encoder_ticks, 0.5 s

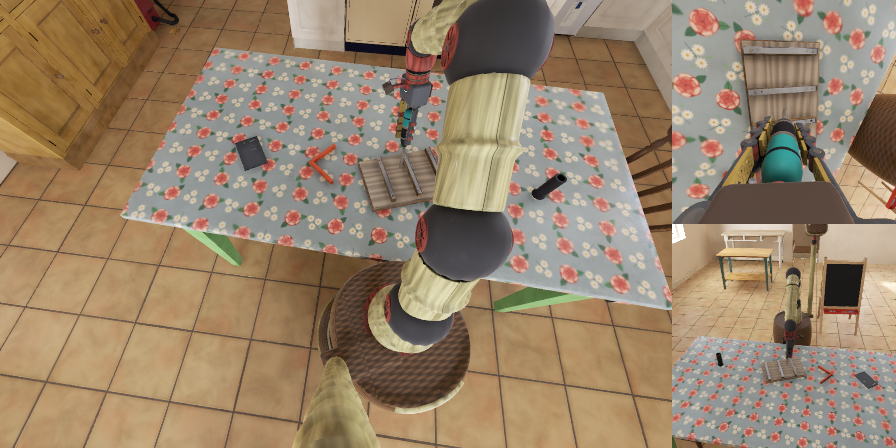R joints 23 19 25 80 -4 68 74, 544 -240 956, -22 3 -98, -97 9 22, 34. Torso joints 155. Base. Camera 35 170 1623, 38 -13 -92, -31 -95 0
2313,2265,2333,2961,2006,2824,2891,34,155,0,0,2048

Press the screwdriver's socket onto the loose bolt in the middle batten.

2379,2238,2353,2971,2056,2668,2802,0,155,0,0,2048
